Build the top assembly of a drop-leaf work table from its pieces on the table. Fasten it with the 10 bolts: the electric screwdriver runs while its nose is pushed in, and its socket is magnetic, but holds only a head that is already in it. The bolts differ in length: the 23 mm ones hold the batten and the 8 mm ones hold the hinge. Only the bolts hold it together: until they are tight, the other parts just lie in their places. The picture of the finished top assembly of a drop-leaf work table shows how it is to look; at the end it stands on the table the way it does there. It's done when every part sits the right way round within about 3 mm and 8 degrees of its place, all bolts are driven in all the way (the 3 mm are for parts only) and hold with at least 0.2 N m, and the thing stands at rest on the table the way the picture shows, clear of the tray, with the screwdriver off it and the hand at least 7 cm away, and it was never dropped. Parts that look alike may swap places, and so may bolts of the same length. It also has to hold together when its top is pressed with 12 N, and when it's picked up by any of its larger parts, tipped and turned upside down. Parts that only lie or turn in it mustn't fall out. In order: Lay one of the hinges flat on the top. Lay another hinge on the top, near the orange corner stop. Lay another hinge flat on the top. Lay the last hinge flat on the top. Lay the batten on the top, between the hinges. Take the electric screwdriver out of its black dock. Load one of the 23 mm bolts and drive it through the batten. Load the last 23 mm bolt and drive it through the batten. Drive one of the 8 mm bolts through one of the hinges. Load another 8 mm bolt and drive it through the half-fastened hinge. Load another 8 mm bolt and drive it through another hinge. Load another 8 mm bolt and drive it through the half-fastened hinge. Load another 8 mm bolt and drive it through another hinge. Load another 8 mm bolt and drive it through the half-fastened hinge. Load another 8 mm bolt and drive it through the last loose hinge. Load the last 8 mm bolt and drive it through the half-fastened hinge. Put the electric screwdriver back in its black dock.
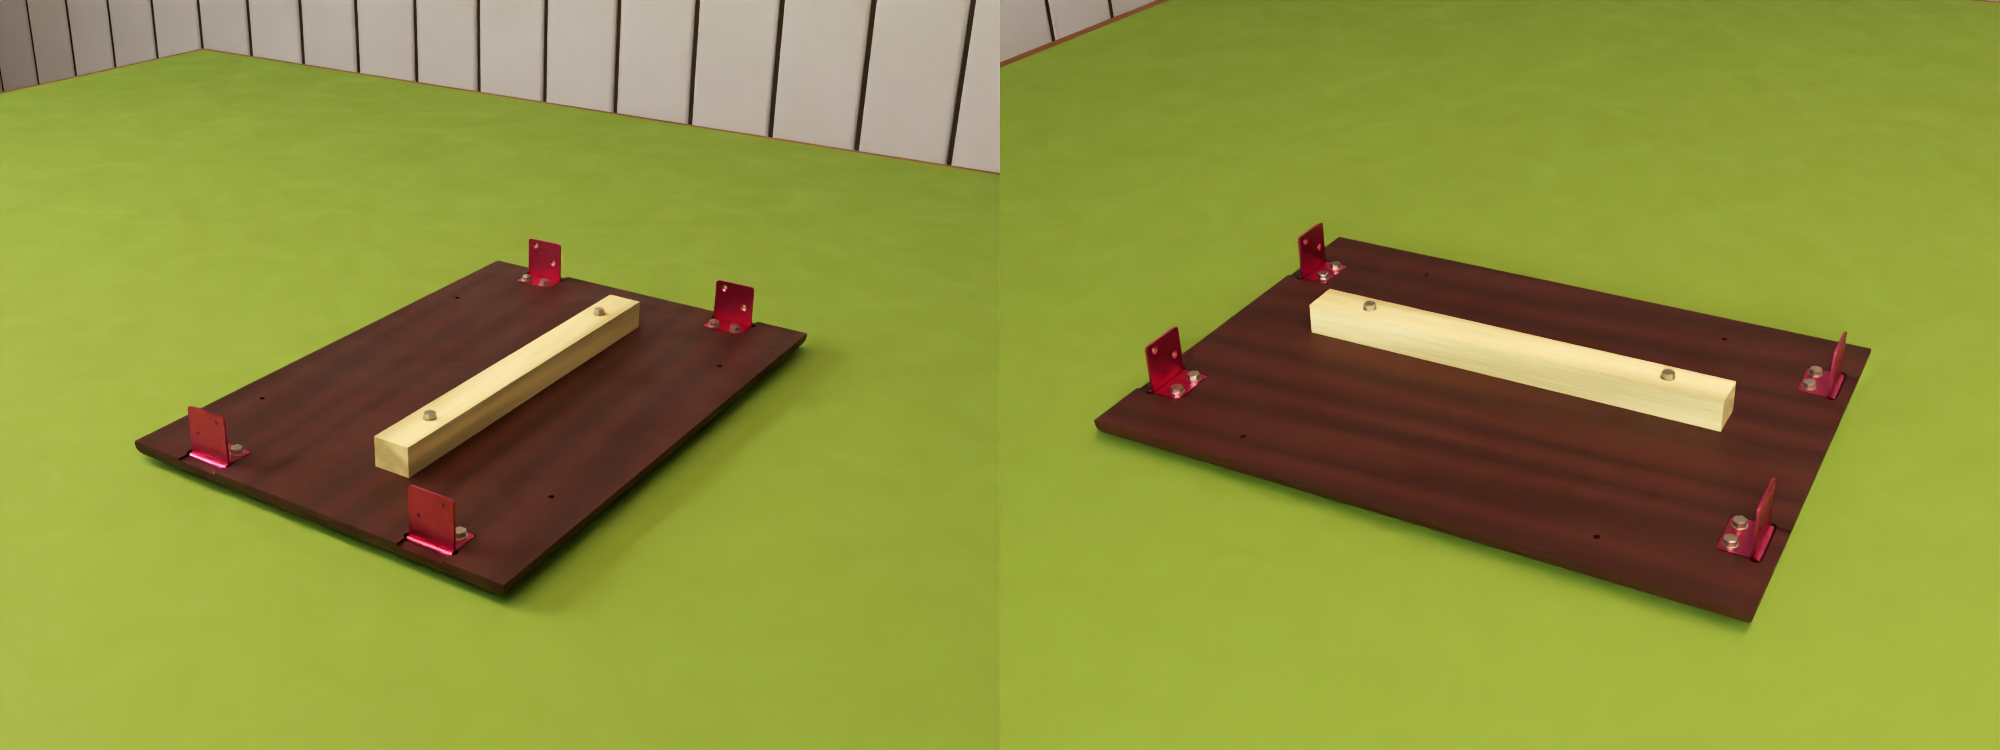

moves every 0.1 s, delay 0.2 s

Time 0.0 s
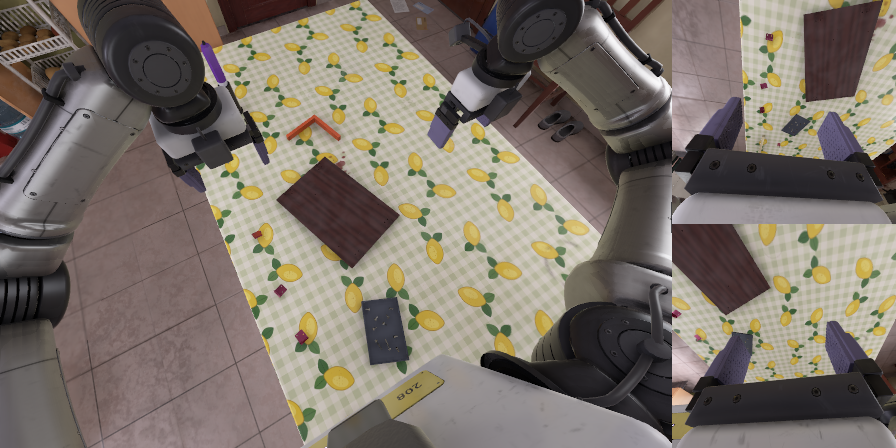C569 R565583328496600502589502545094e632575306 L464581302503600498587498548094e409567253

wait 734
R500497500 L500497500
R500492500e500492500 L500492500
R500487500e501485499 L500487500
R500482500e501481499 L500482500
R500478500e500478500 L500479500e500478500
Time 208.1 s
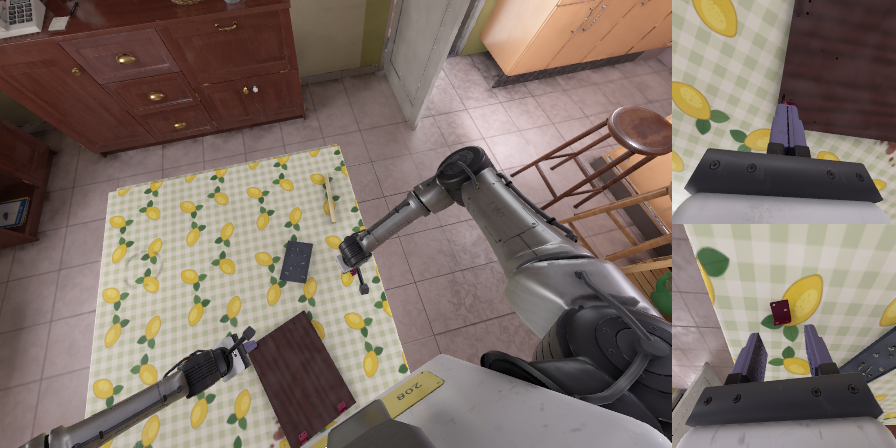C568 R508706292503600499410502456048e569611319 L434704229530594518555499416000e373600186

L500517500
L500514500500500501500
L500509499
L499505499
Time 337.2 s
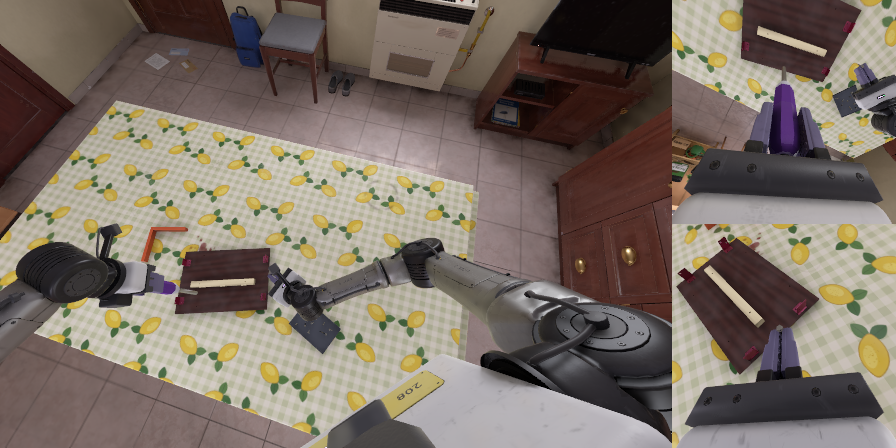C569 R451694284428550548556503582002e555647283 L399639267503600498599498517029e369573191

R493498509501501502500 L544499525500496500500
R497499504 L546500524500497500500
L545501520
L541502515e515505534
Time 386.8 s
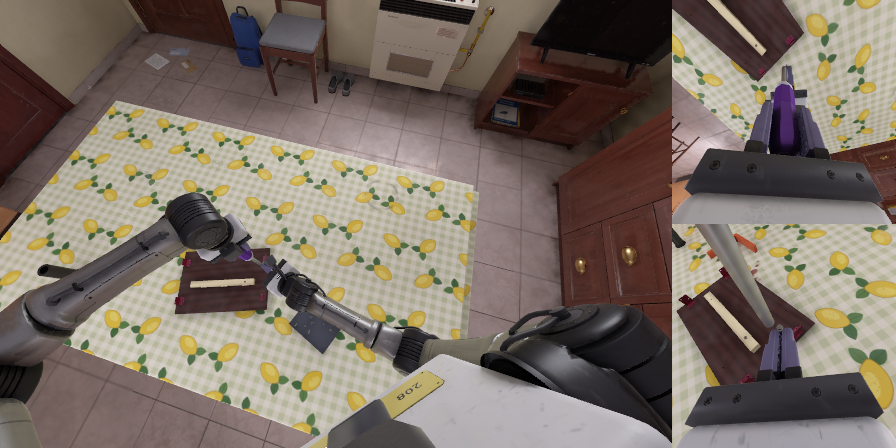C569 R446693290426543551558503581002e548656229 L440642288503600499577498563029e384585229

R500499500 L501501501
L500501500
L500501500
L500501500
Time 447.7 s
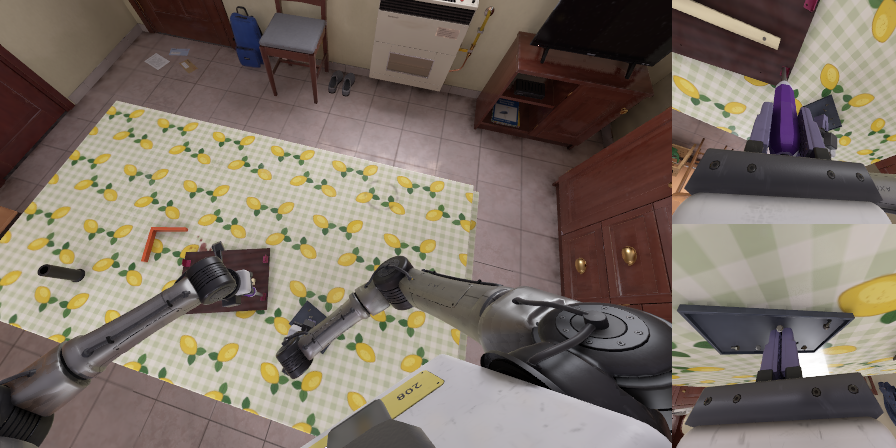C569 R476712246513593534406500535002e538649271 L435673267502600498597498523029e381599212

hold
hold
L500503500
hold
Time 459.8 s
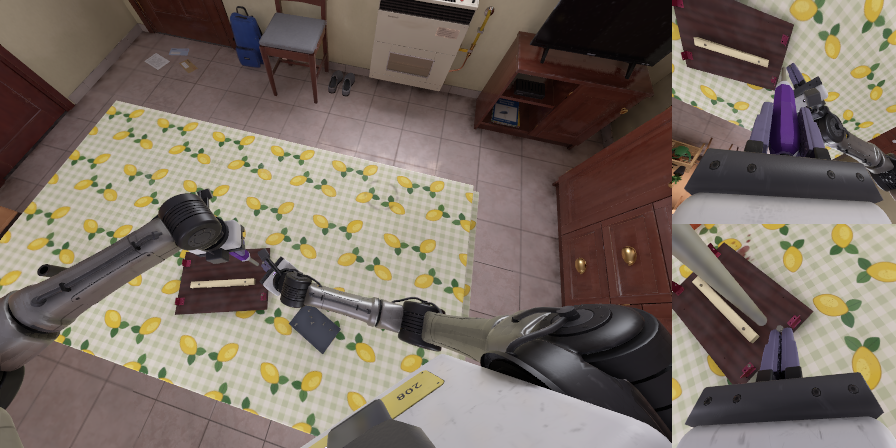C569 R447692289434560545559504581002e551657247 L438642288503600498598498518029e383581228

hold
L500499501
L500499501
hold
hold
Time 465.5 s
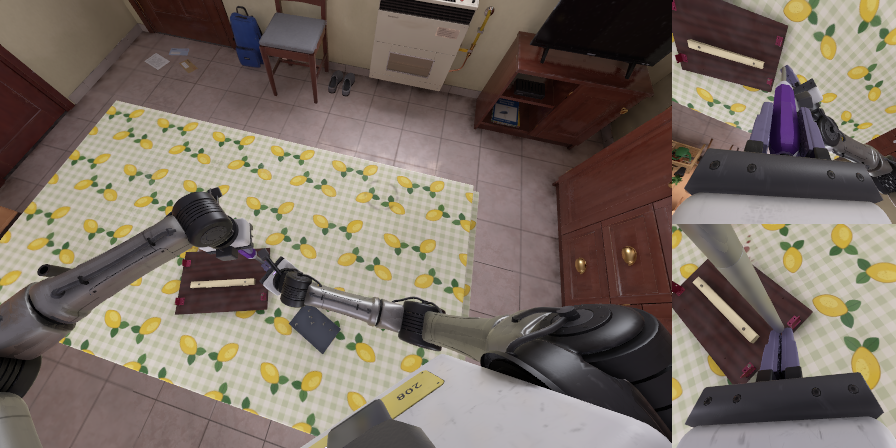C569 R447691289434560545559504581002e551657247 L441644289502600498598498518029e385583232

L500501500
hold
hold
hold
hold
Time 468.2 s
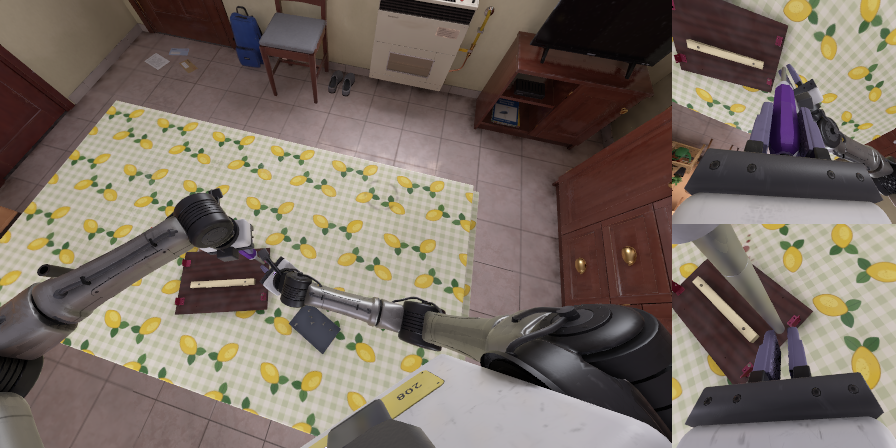C569 R447692289434560545559504581014e551657247 L441645289502600498598498518029e385583232

R505502496 L499499499
R510503492499499499500 L498500493
R514505487498498497500 L496503485e493498489
R518506482496495494500e519501505 L493507475
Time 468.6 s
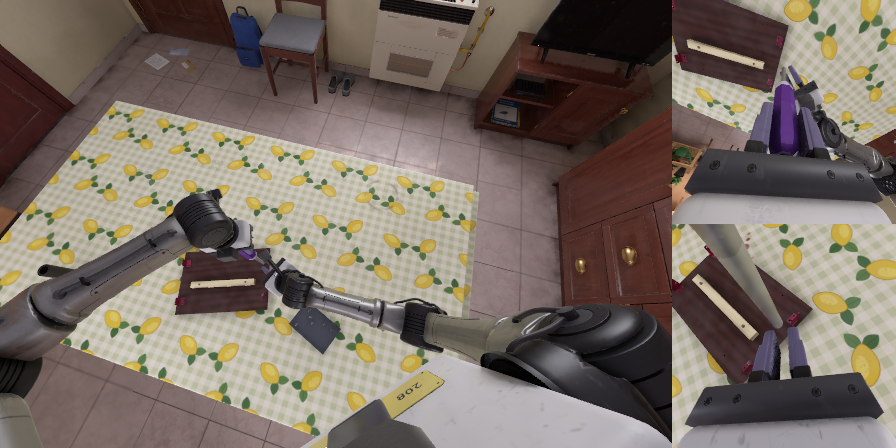C569 R449692288434560545559504581014e553657246 L441645289502600498598498518029e385583231

R520506478494491490500 L491512467
R521507477492488486500 L491517464
R521507475491486483500 L490520463
R521507475491485481500 L491521469
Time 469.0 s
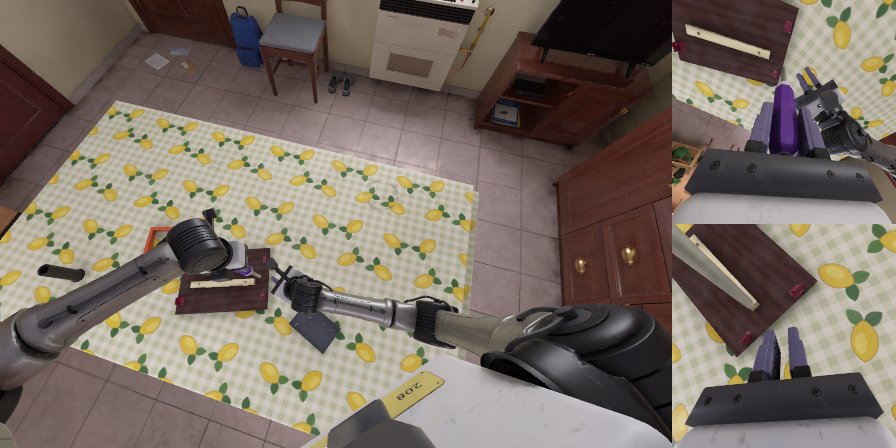C569 R457694280438570534551503586014e560658248 L438649277502600499598498518029e381584223

R521507475492484480500 L494520478
R522506476493484480500 L497516488
R524505476494485479500 L499512494
R523505475496485479500 L500507498
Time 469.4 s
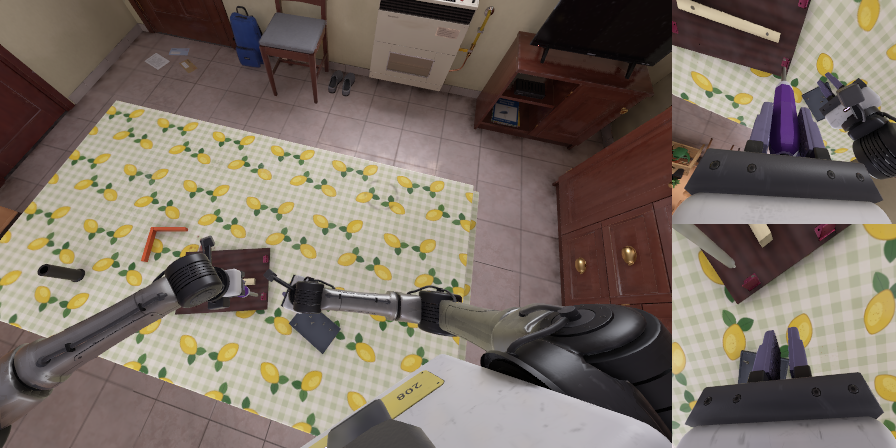C569 R466696270455589512531503595014e563657254 L435659265502600498598498518029e377589212

R523505475497484479505
R523504476498484478500
R522502476499485478500
R521504478500485479500
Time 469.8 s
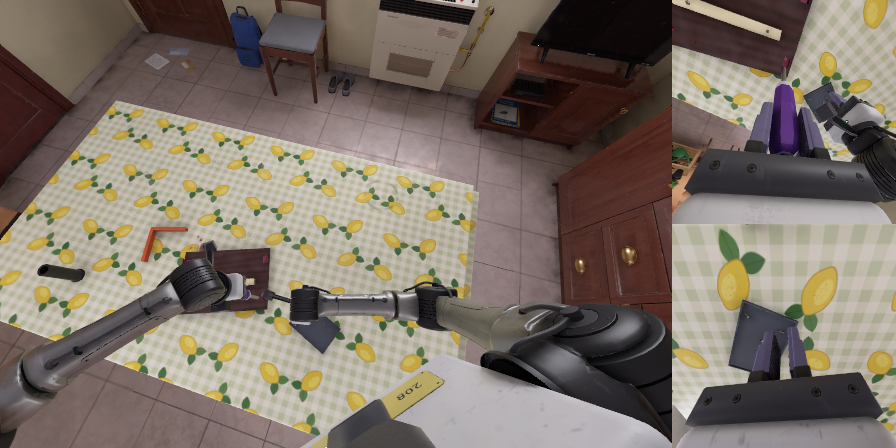C569 R476698260484599500509502600014e562657257 L435661264502600498598498518029e377591211

R519508482501485479507
R515512488502487482500 L500499500
R510515491502490486500
R506515495502494491500
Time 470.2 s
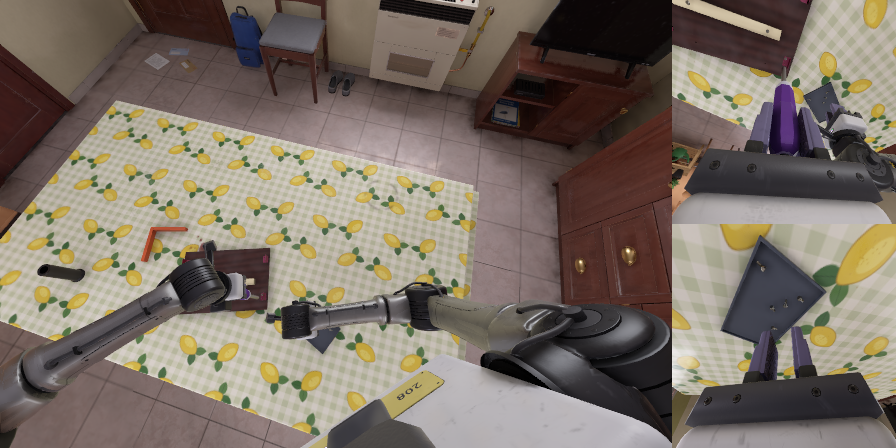C569 R483700252515599501487501599021e556656257 L435661264502600498598498518029e377591211

R502512499501497496500
R500507501
R500502500500500500504
hold
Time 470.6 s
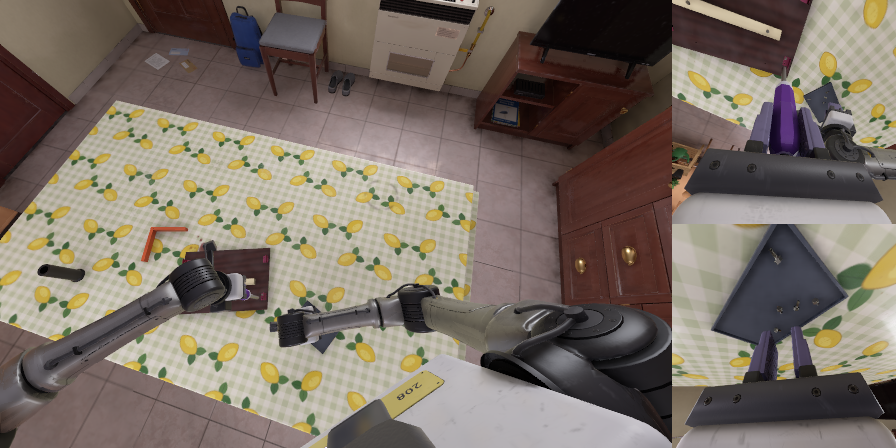C569 R485706250526597505479501598021e552656257 L435661264502600498598498518029e377591211

R500500500
hold
R500500501500500500504
hold
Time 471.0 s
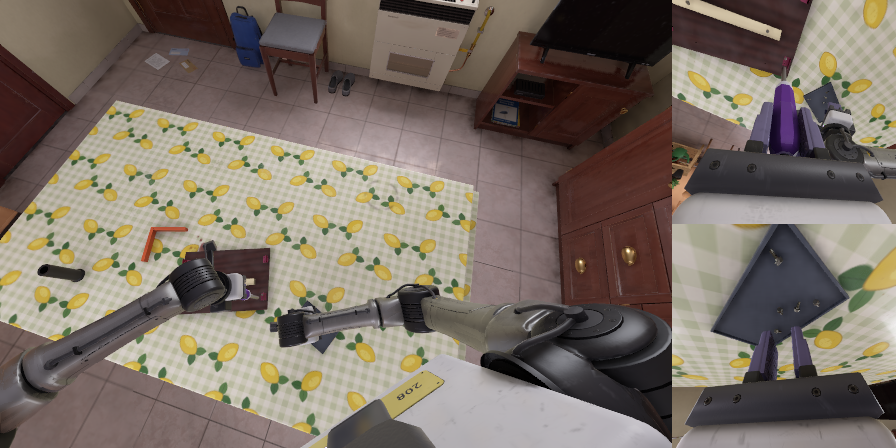C569 R485706250526597505479501598023e552656257 L435661264502600498598498518029e377591211

hold
hold
hold
R499500500500500500503
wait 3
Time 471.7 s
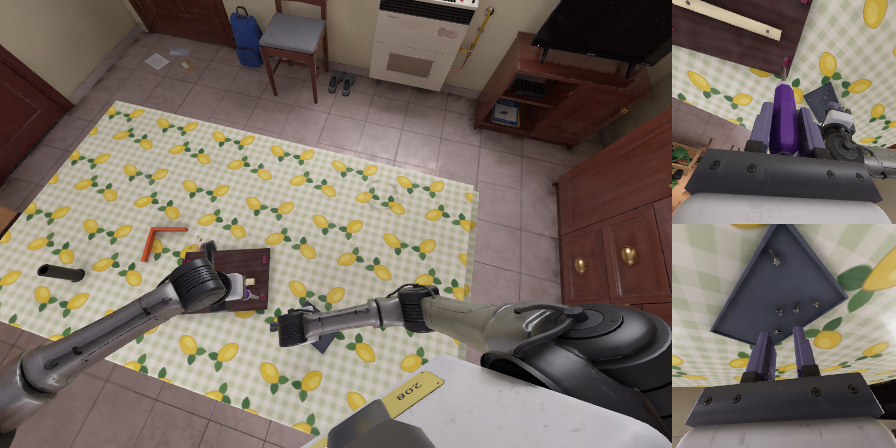C569 R485706250526597505479501598025e552656257 L435661264502600498598498518029e377591211

R500500500500500500503
R500500500500500500494
hold
hold
R500500500500500500504
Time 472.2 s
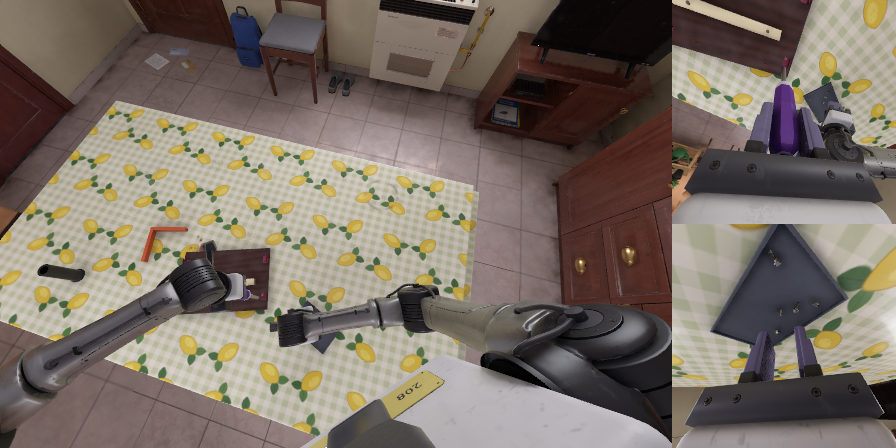C569 R485706250526597505479501598028e552656257 L435661264502600498598498518029e377591211

hold
hold
hold
hold
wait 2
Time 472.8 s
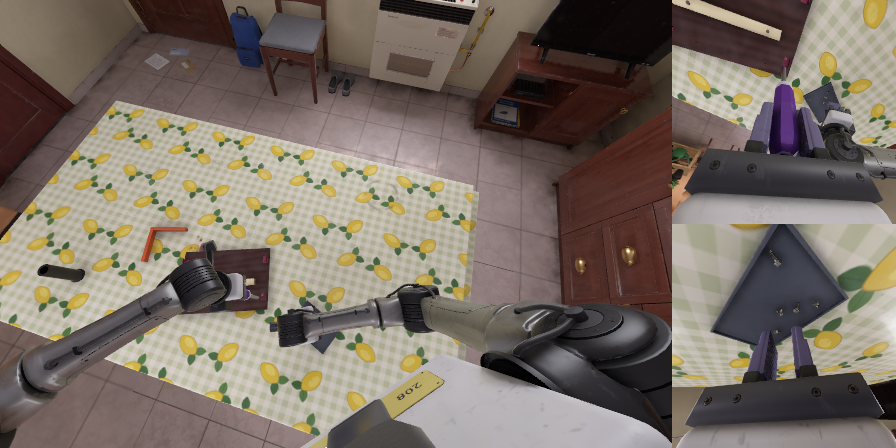C569 R485706250526597505479501598022e552656257 L435661264502600498598498518029e377591211

L500501500
L500504500e500499502
L500509499
L500513500
L501514499
L500511500
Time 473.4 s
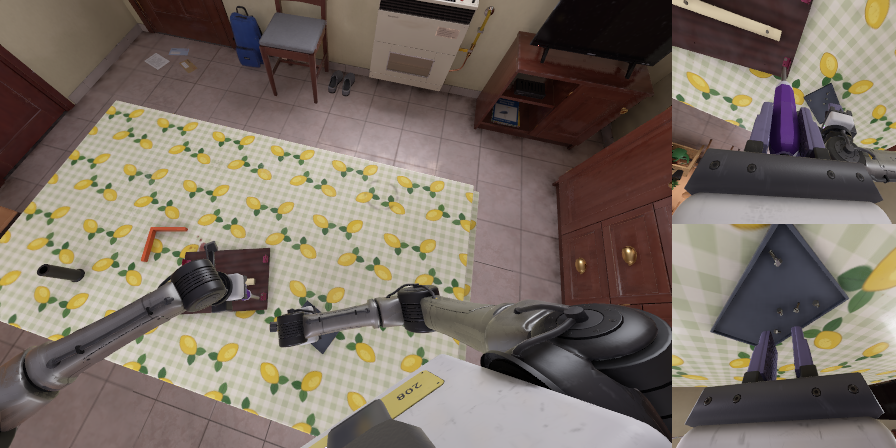C569 R487707249526597505479501598022e554657255 L437665263502600498599498517029e379592211

R500500500 L500507500
L500503501
L500501501
hold
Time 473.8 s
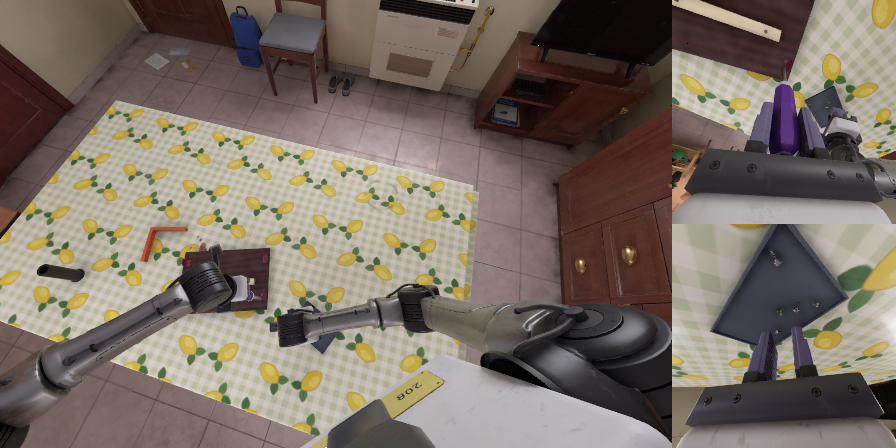C569 R487707249526597505479501598022e554657255 L437670263502600498599498517029e380595211

L500500500
L500501500
L500501500
L500501500
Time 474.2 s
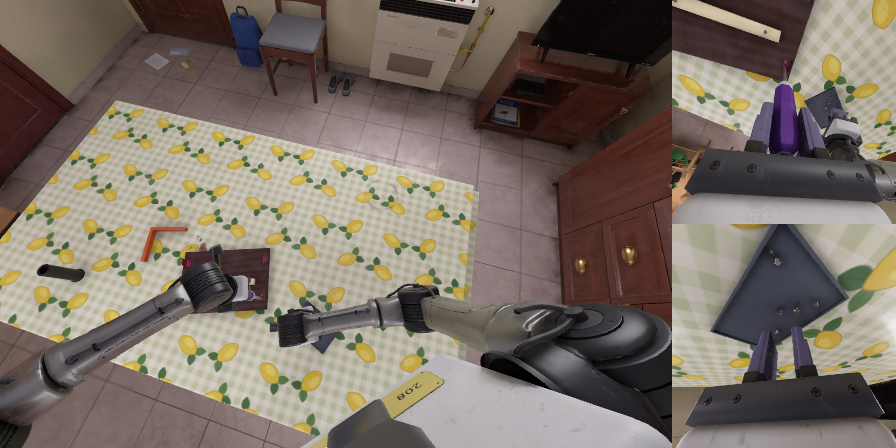C569 R487707249526597505479501598022e554657255 L437671263502600498599498517029e380595211

L500501500
L500501500
L500501500
hold
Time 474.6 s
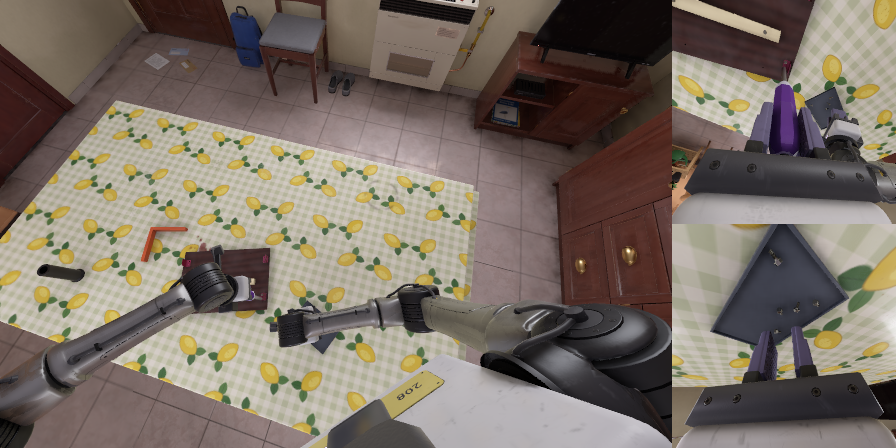C569 R487707249526597505479501598022e554657255 L437672263502600498599498517029e380596211

hold
hold
hold
hold
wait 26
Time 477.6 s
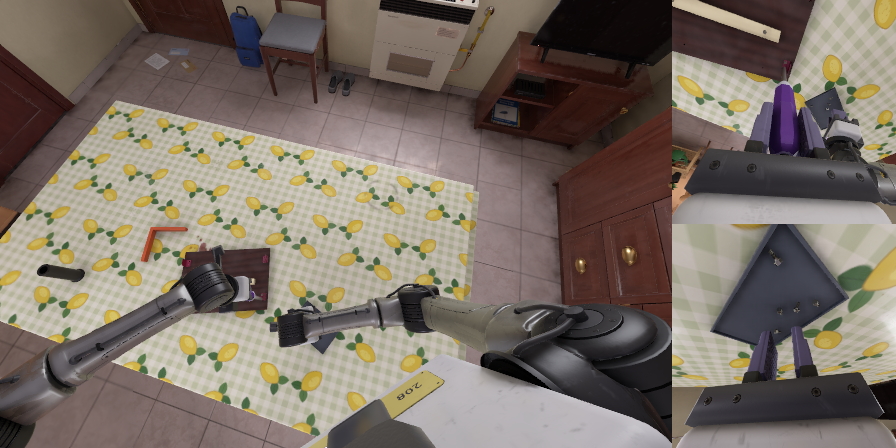C569 R487707249526597505479501598022e554657255 L437672263502600498599498517029e380596211

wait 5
R500500500500500500487
R500501500500499500500 L499500500
R499503501500498500500 L499501501
R499506502500496500500 L500501500
R499508502500494500500 L500501500
R500509501500494500500 L500502500
R500508500500495500500 L500503500
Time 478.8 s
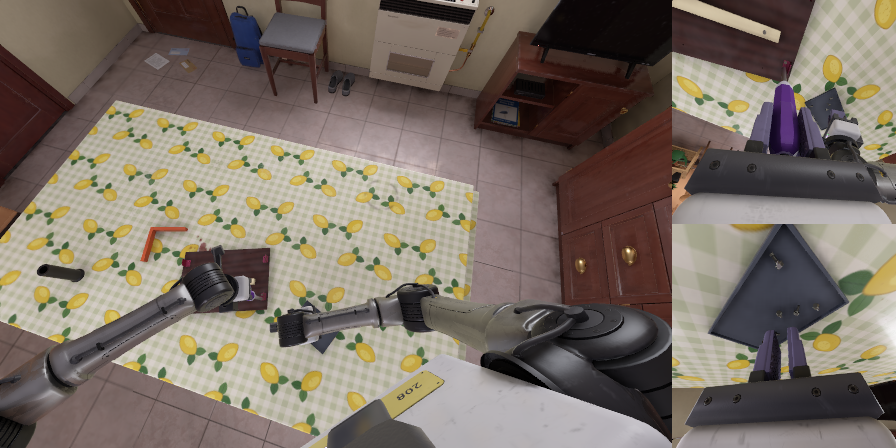C569 R486709249525597505476501597008e553657256 L437673263502600498599498517029e380597211

R500506500500496500500 L500504500
R500503500 L500503500
R500502500500499500500
hold
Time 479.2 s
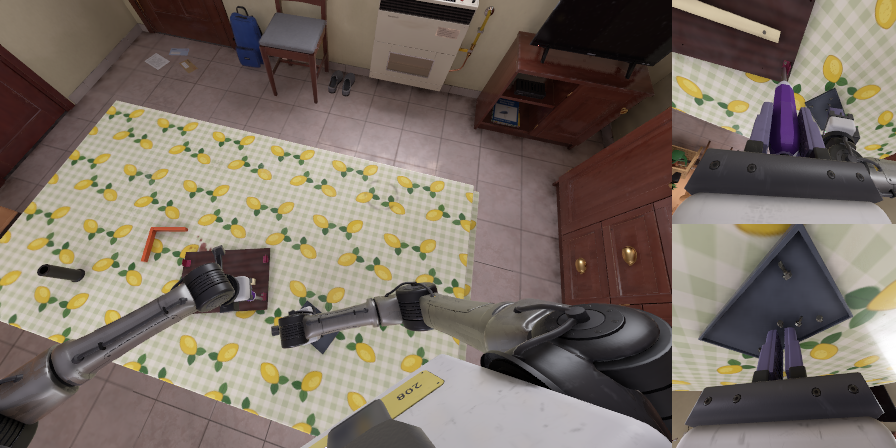C569 R486712249525597508468501595007e553657256 L437673263502600498599498517029e381597212

R500501500
R500501501
R500502501 L499503500
R500502500
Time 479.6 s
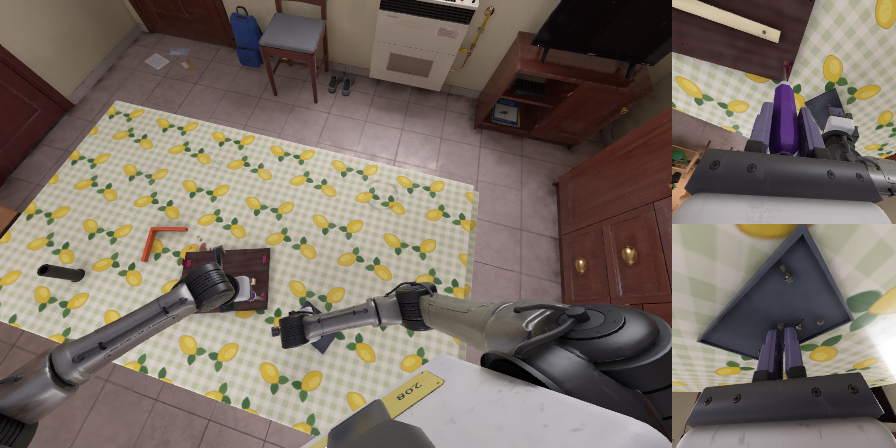C569 R486713249525597508468501595007e553657256 L437673263503600498599498517029e381597212

hold
R500501500
hold
R500501500500500500493 L500502500
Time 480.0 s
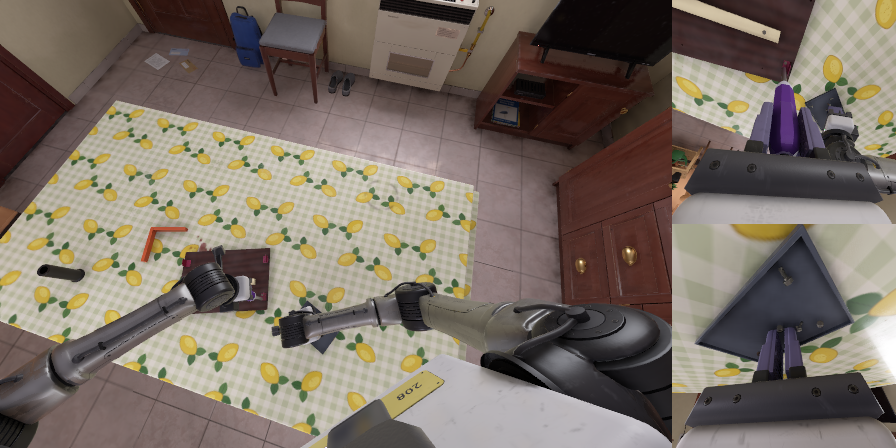C569 R486713250525596508468501595007e552657256 L437673263503600498599498517029e381597211

hold
L500503500
hold
hold
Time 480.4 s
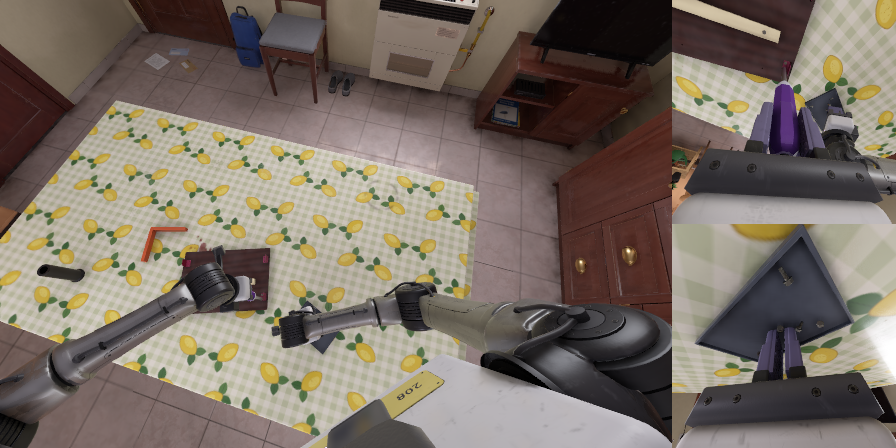C569 R486713250525597508468501595005e552657256 L437673263503600498599498517029e381597212

hold
L500502499
hold
L500503500
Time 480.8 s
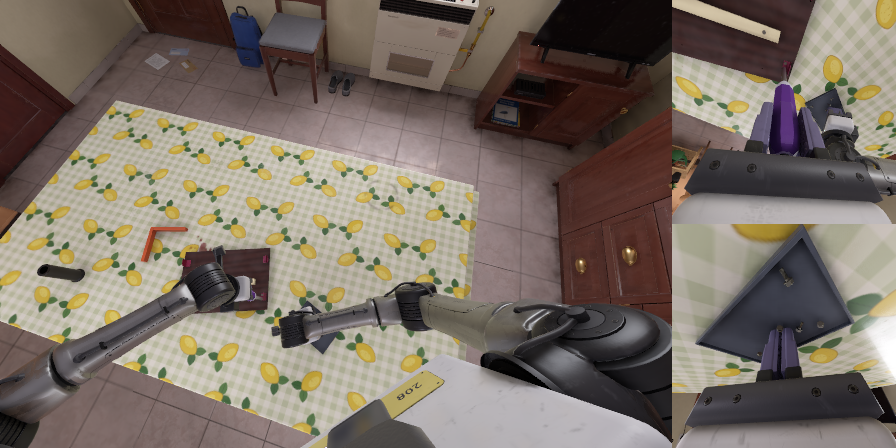C569 R486713250525597508468501595002e552657256 L437674263503600498599498517029e381597212

hold
L499503500
hold
hold
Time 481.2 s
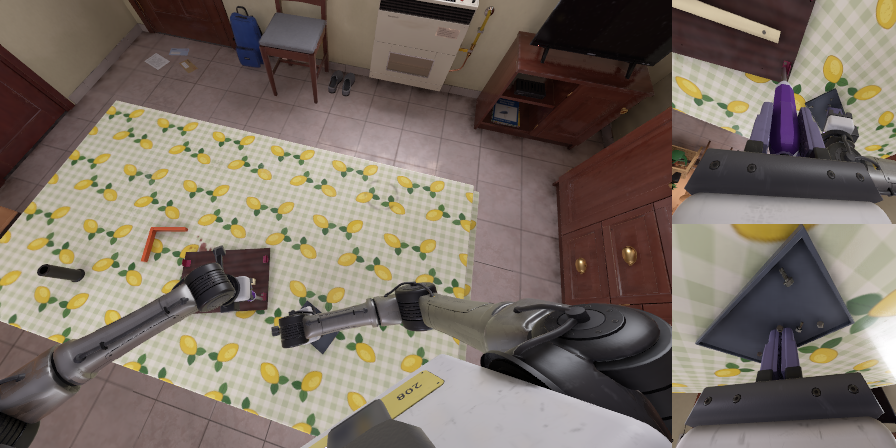C569 R486713250525597508468501595002e552657256 L437674263502600498599498517029e381597212

L500503500
hold
hold
hold
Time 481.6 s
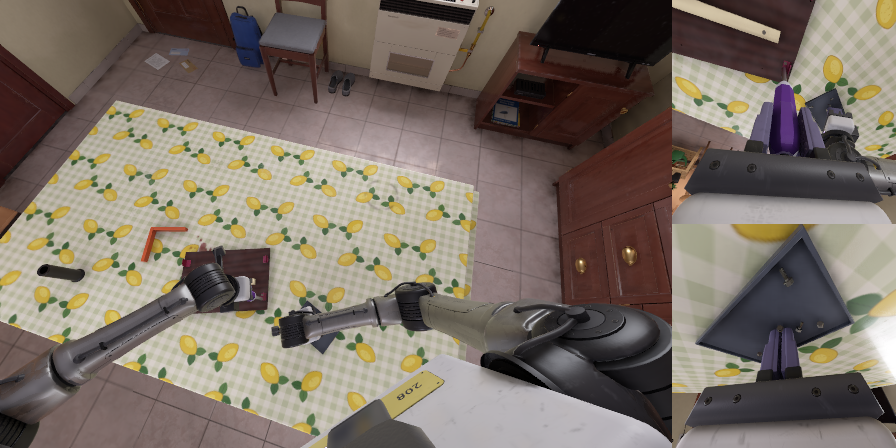C569 R486713250525597508468501595002e552657256 L437674263503600498599498517029e381597211

hold
hold
hold
hold
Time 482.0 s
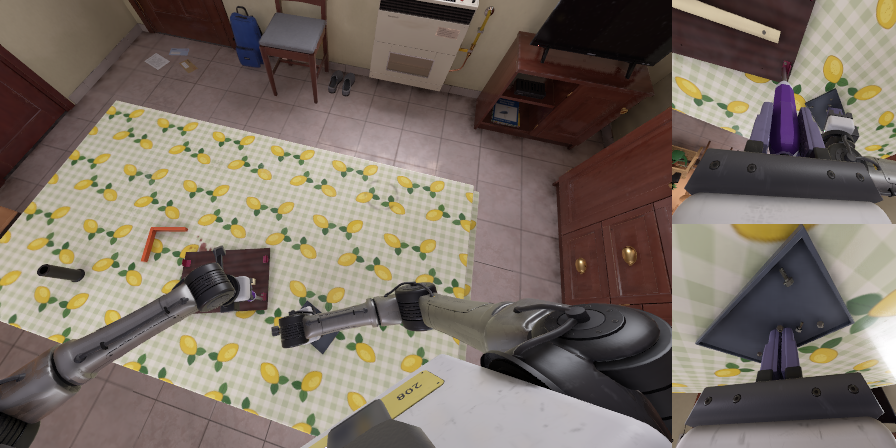C569 R486713250525597508468501595002e552657256 L437674263503600498599498517029e381597212

hold
L499503500
hold
L500503500
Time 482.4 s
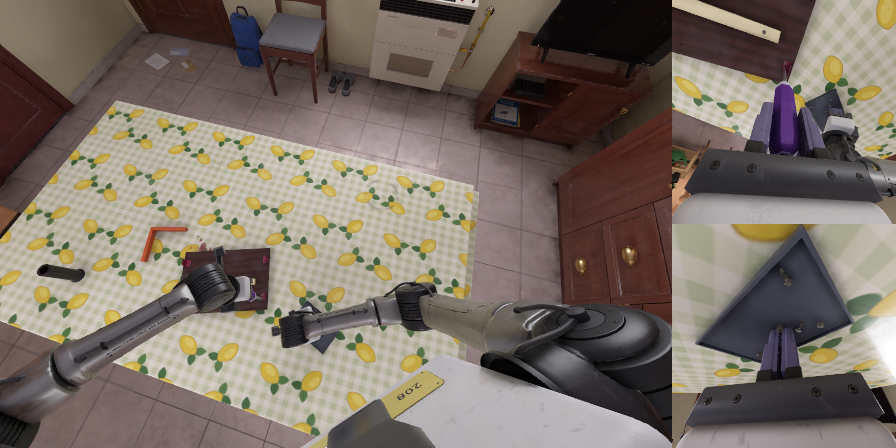C569 R486713250525597508468501595002e552657256 L437674263503600498599498517029e381597212

hold
hold
hold
hold
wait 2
